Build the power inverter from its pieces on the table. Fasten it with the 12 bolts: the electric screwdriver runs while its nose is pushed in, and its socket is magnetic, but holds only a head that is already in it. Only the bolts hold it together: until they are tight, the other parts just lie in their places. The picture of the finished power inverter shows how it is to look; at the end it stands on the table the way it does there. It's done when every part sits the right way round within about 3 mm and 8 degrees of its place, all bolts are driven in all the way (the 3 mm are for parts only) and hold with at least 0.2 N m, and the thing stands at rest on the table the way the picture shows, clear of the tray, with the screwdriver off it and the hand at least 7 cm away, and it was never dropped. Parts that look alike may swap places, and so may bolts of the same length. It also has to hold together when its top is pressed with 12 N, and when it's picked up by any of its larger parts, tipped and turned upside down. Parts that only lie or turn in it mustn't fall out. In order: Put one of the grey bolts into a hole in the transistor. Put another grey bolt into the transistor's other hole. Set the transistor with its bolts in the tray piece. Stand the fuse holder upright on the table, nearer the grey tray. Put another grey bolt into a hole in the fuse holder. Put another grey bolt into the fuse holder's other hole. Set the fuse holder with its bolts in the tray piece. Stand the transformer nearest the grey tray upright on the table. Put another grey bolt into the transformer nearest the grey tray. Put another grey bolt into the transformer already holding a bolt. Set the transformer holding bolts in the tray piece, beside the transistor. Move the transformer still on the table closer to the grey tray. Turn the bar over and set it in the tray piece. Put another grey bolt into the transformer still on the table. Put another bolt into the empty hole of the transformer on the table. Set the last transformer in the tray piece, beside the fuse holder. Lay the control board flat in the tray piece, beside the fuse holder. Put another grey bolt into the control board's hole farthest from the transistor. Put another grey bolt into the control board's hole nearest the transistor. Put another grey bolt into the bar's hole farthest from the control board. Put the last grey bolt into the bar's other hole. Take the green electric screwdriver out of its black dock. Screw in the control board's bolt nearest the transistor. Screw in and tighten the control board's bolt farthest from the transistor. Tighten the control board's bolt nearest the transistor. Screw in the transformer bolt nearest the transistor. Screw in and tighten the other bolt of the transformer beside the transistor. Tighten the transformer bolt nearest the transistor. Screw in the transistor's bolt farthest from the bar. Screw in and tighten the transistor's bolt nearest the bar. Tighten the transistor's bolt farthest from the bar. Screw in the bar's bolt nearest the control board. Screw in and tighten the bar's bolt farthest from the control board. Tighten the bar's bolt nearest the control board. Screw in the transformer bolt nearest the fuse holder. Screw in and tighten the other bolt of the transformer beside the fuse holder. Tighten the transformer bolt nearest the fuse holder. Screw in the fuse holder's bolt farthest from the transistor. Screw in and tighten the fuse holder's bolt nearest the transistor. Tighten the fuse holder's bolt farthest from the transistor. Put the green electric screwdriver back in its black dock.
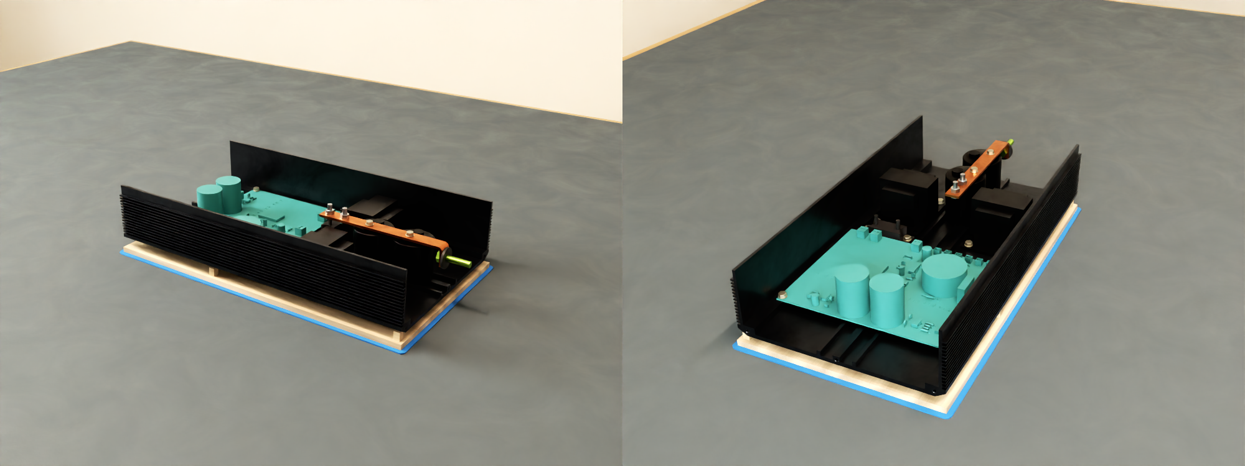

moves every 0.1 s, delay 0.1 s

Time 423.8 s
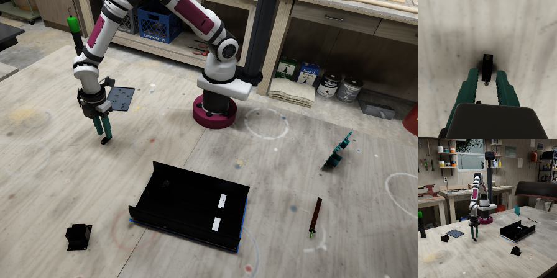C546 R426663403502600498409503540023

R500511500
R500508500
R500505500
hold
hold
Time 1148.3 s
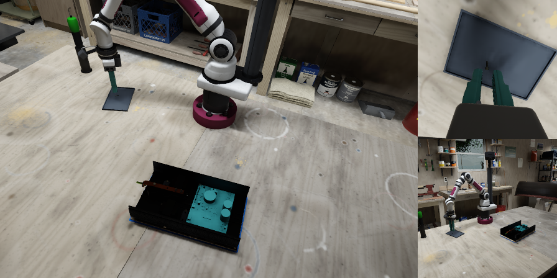C546 R418660465500600504530503405013

R499512501500497500500
R500510500500498500500
R500508500
R500506500500499500500
hold
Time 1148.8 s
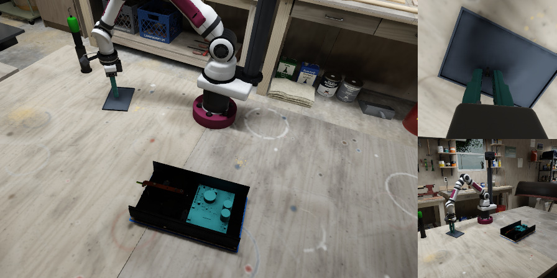C546 R418666465500600504534503406013

R500501500
R500500500500500500487
hold
hold
hold
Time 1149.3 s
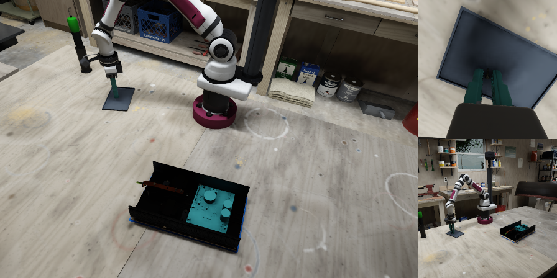C546 R418666465500600503535503406006

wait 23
R500499500
R500497500500498500500
R500496500500493500500
R501495500500486500500
R503496500500478500500
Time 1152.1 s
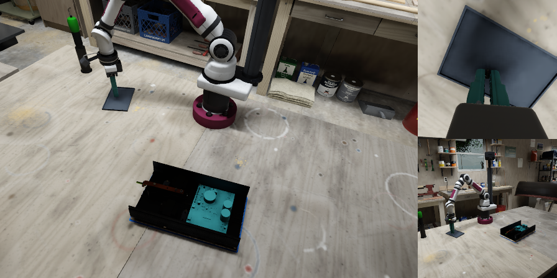C546 R418665465499600504545503411006

R503497500499471500500
R504498500499466500500
R504499500500463500500
R504500500500462500500
R504500499500462499500
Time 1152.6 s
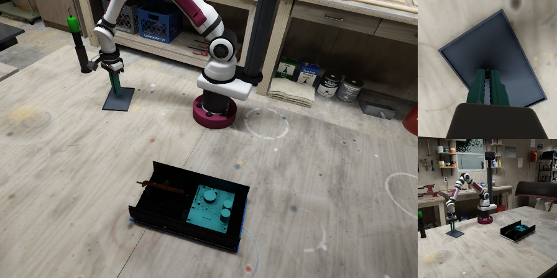C546 R420664465497600502589504454006

R504500499500463499500
R503500500500465500500
R502501500500470500500
R502503500500477500500
R502504500500485500500
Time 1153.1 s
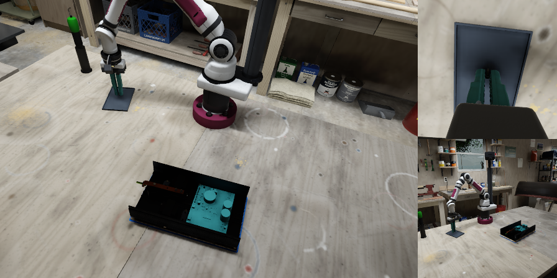C546 R421664464497600501599503510006

R501505500500493500500
R500504500500497500500
R500503500500499500515
R500501500500500500507
hold
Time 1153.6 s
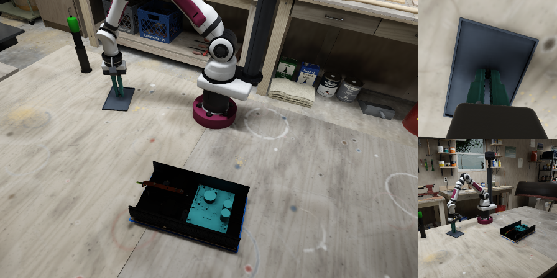C546 R421666464497600501598503517009

R500500500
hold
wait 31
R500498500
R500496499500499500504
R501494499501495499500
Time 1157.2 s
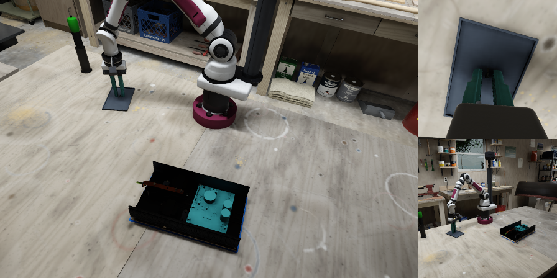C546 R421665464497600501598503518014

R501491500502490498500
R500490499503482497500
R500491498505474495500
R501493498506468493500
R501494498507465492500
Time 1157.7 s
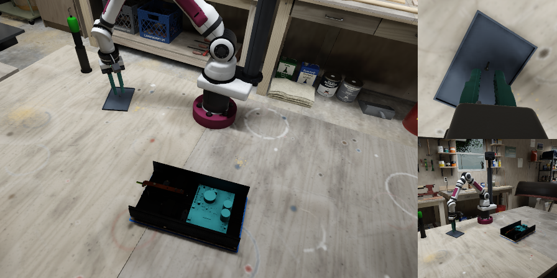C546 R421661463502600507585494553017

R501495498507464491500
R500496498508464491500
R500497498508464490500
R500497498508465488500
R501497498509466487500
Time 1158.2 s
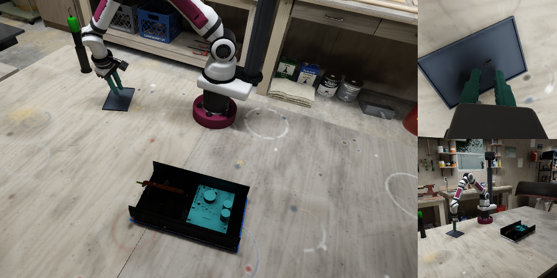C546 R422659461510596525531473591017

R501498498509466487500
R500498498509466486500
R500499498510467484500
R501500498511467484500
R501500498511468483500
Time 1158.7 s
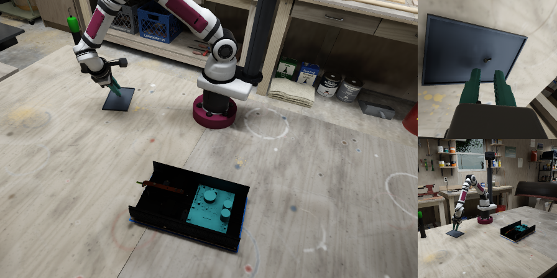C546 R423659459512586549464458583017

R500500498511469482500
R500501498512470482500
R500501498513470481500
R500501498514471480500
R500502498514472480500
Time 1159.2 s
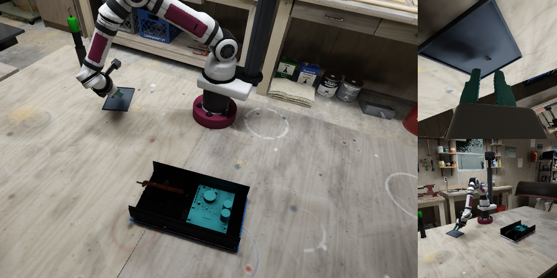C546 R424659459506569572414467538017

R500502498515472479500
R499502498515475480500
R499503498513478482500
R500503498510483486500
R500502498507489491500
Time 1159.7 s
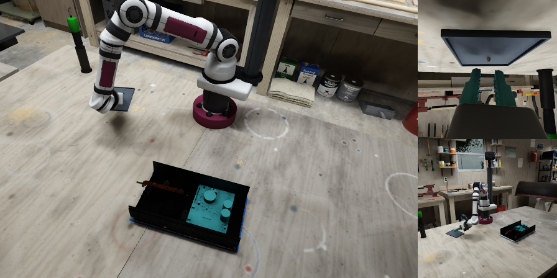C546 R424660458492550586400497492017

R499501499504495495500
R500501500502498498500
R500500500
hold
hold
hold
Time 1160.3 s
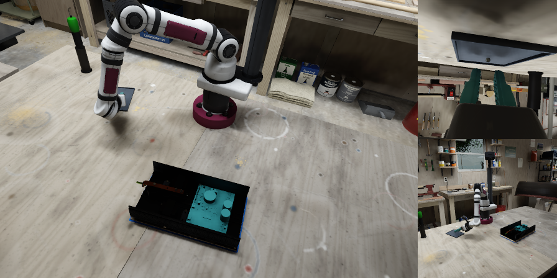C546 R424661458490548587401502487017

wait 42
R500500500500500500496
R500501502
R500503504500499500500
R499504506
R499505508500498500500
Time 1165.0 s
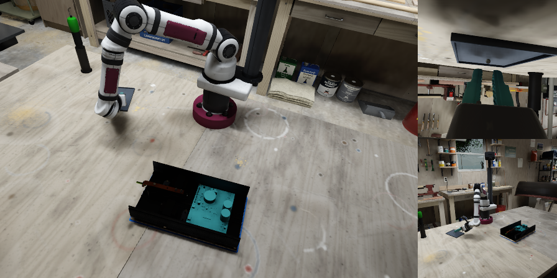C546 R424662459489548587401502486013

R498506510
R498506510
R498506507500499500500
R499505505
R500503503
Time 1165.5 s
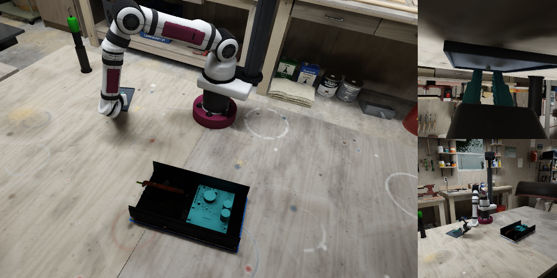C546 R423665464487547587401502484013

R500502502
hold
hold
R500500500500500500487
hold
hold
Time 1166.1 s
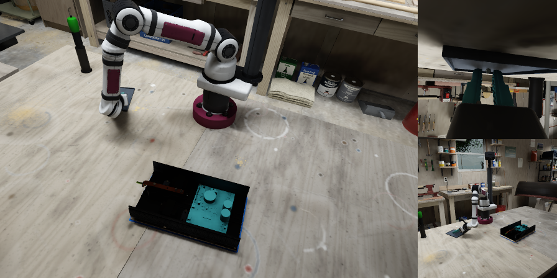C546 R423665464487548587401502484012

hold
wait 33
R500499500
R500497500
R500494498499500502500
R501491493496502506500
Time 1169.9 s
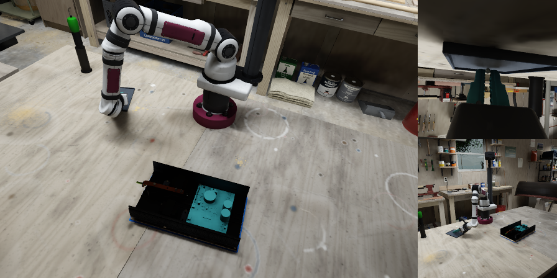C546 R423664464486548587401501484006

R502488486494505511500
R504485476490510518500
R505485468486513524500
R506486463483516528500
R508488461482518528500
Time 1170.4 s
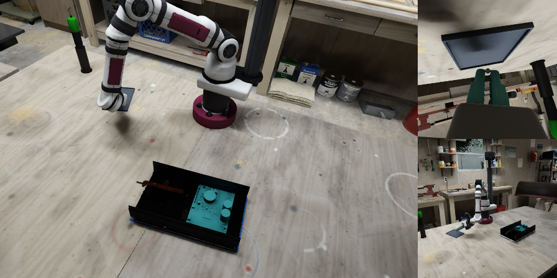C546 R425657450482559579407464505006

R510488459482520527500
R512488458481521526500
R512489458481523525500
R513490458481525524500
R515491457481526523500
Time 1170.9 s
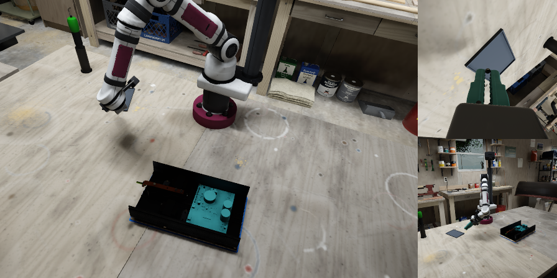C546 R430651427478573565445435553006

R517492457481527521500
R518494456481528520500
R519494456482530519500
R521494456483531517500
R523495456484532515500
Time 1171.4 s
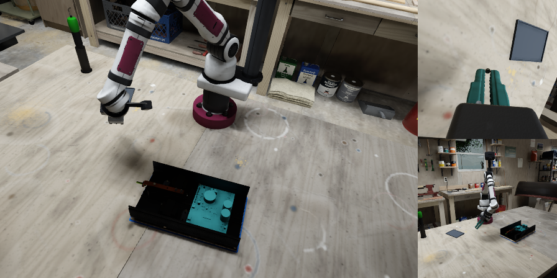C546 R439646404478583552506448585006

R524496456486533514500
R525497457487534514500
R527498457488535513500
R528499458489536512500
R529499458491537511500
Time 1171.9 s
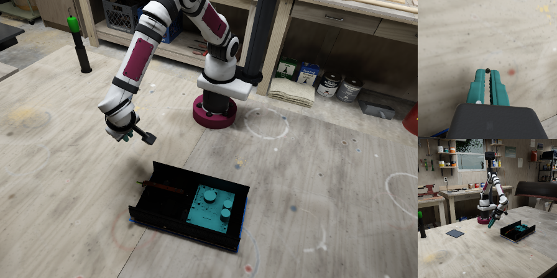C546 R452644381486588545567475570006

R531500459493537511500
R532502460495537511500
R533503461497538511500
R534503463499538510500
R534505465501537510500
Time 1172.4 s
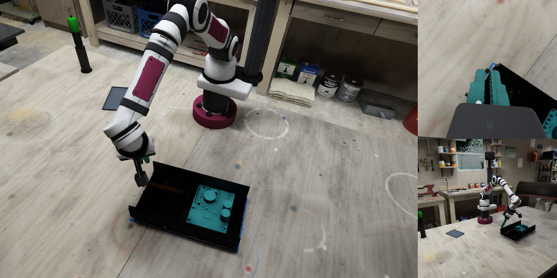C546 R468644361498589545599497511006

R532506468502534510500
R528506473502529509500
R521505481502522506500
R513503488502514503500
R506502494501507501500
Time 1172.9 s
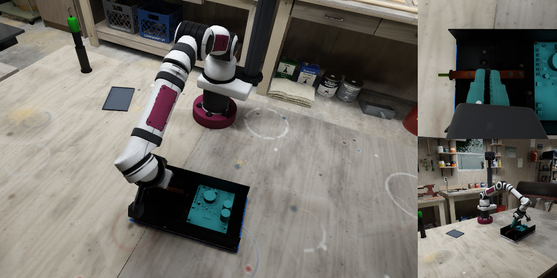C546 R481646349507587548594510466006

hold
hold
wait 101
R500501500
R500502500
R501505500
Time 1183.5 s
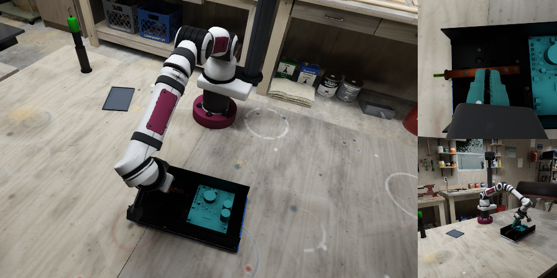C546 R481647348508587548593511464006

R501508500
R500509501
R500508501
R500506500
R500504500
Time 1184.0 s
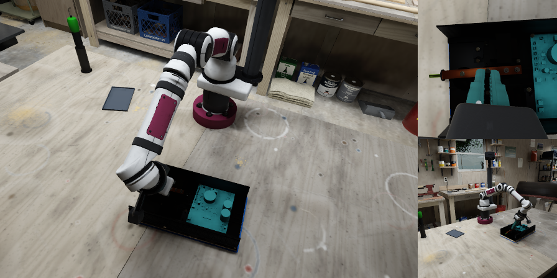C546 R481651348508587548593511464006

R500502500
hold
R500501500
R500502500
hold
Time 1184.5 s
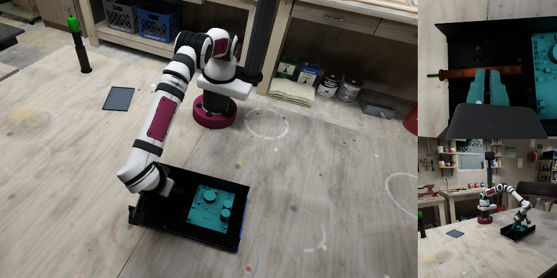C546 R481652348508587548593511464006

R499502500
hold
R499502499499500501500
R500502499
R501502498
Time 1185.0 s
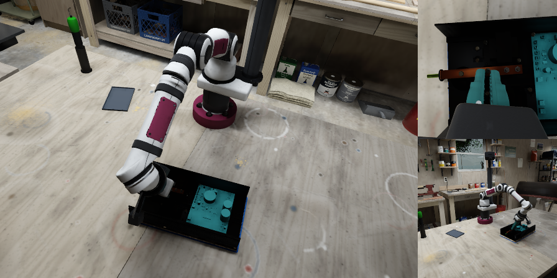C546 R481652348508587548593511464006

hold
R499502499
R498502500
R498501500
R499500500498500501500
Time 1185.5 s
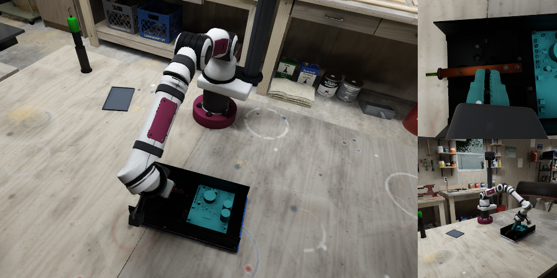C546 R481652348508588548593511464006

R500500501493500503500
R501500501489500505500
R501499501487501505500
R501499501489501504500
hold
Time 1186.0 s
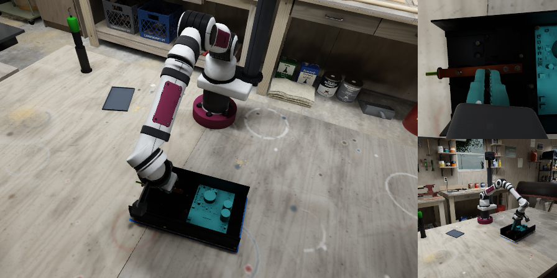C546 R481652348502594533592511462006

R500500500499500501500
hold
hold
hold
hold
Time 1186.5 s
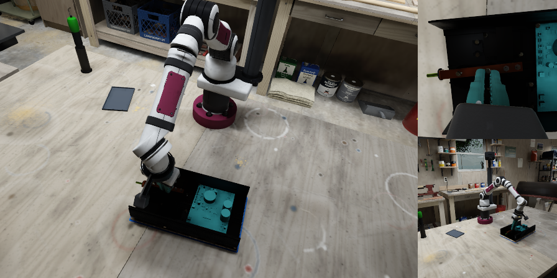C546 R481652349501595530591512461006

hold
hold
hold
hold
hold
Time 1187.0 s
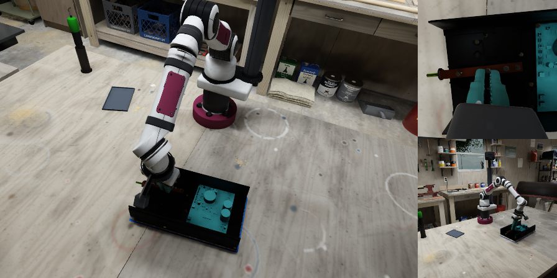C546 R481652349501595530591512461006

hold
hold
hold
hold
hold
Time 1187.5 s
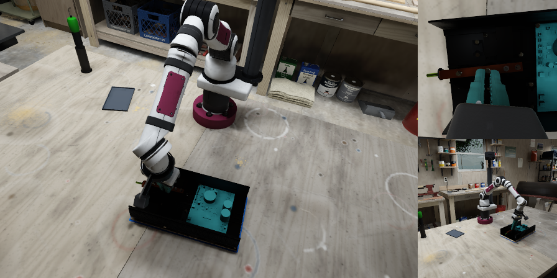C546 R481652349501595530591512461006

hold
hold
hold
hold
hold
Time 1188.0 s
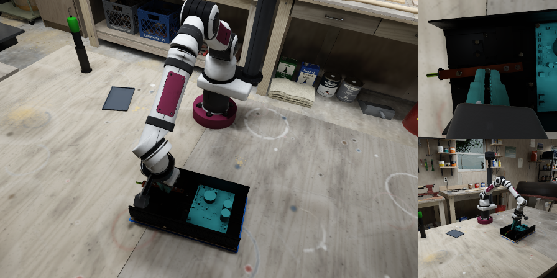C546 R481652349501595530591512461006

hold
hold
R500500500500500500514
R500500500500500500504
hold
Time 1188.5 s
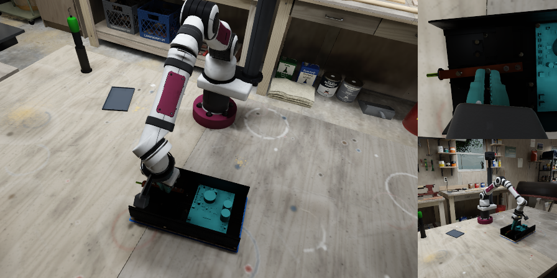C546 R481652349501595530591512461014

hold
hold
hold
hold
hold
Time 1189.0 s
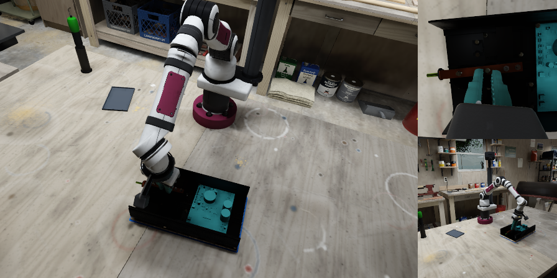C546 R481652349501595530591512461010

hold
hold
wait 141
R500500500500500500496
hold
hold
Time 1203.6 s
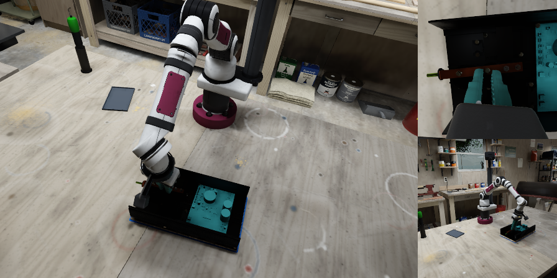C546 R481652349501595530591512461009

hold
R500500500500500500497
hold
R500500499
R501500499500500500504
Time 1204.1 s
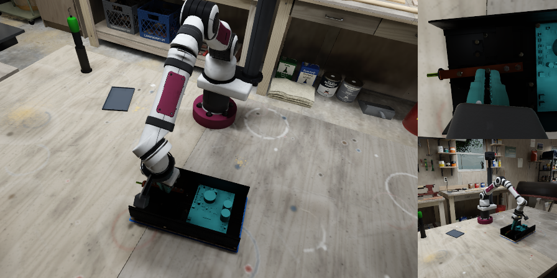C546 R481652348501595530591512461006

R501500499
R501500499
hold
hold
hold
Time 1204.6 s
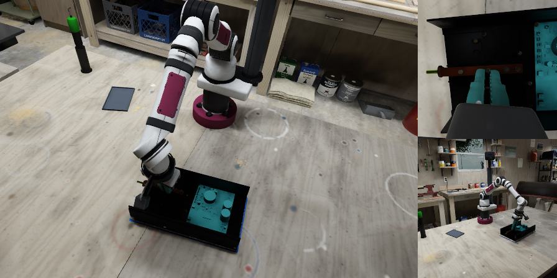C546 R482652348501595530591512461006

hold
hold
hold
hold
hold
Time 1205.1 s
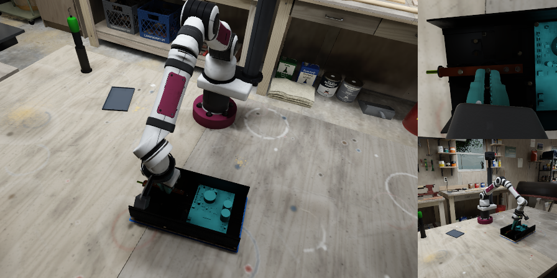C546 R482652348501595530591512461006

hold
hold
hold
hold
hold
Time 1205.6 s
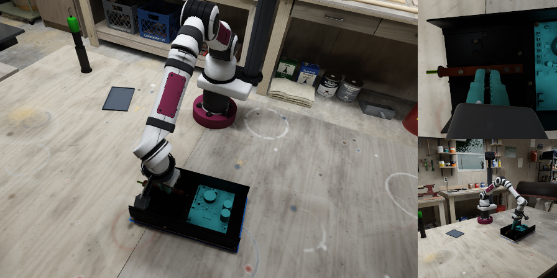C546 R482652348501595530591512461006

hold
hold
hold
hold
hold
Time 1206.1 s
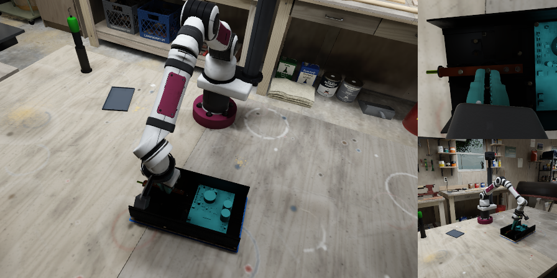C546 R482652348501595530591512461006

hold
hold
hold
hold
hold
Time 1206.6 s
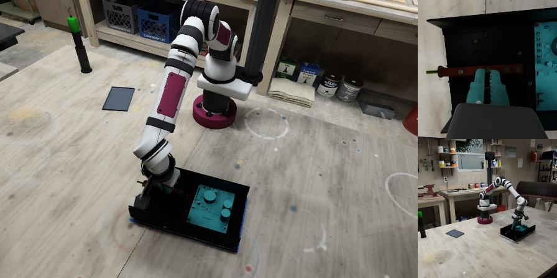C546 R482652348501595530591512461006

hold
hold
hold
hold
hold
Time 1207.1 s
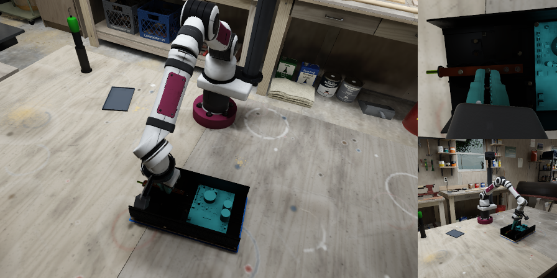C546 R482652348501595530591512461006

hold
hold
hold
hold
hold
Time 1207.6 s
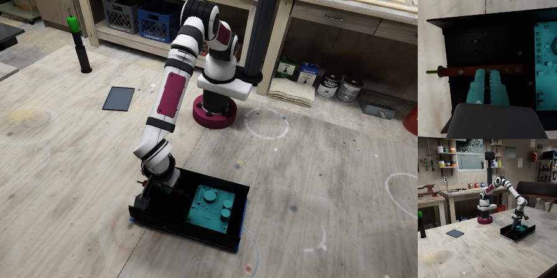C546 R482652348501595530591512461006

hold
hold
hold
hold
hold
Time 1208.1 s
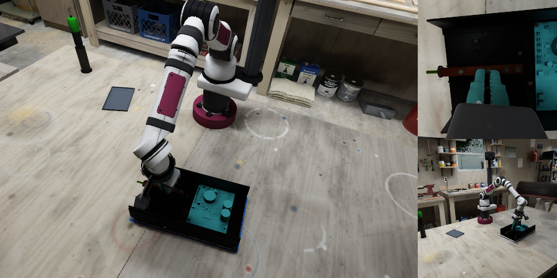C546 R482652348501595530591512461006

hold
hold
hold
hold
hold
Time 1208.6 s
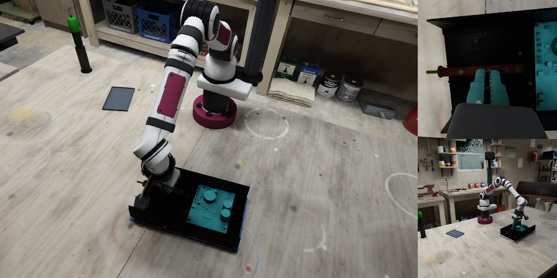C546 R482652348501595530591512461006

hold
hold
hold
hold
hold
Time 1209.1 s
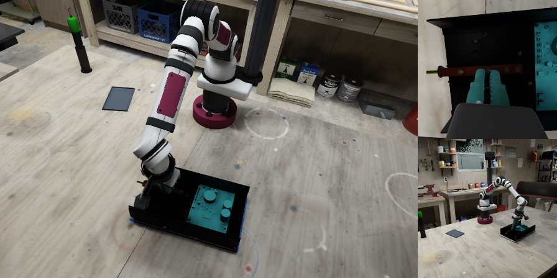C546 R482652348501595530591512461006

hold
hold
hold
hold
hold
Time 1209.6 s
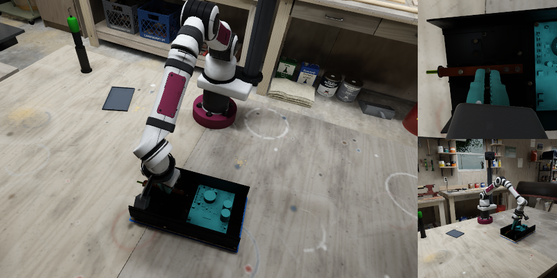C546 R482652348501595530591512461006

hold
hold
hold
hold
hold
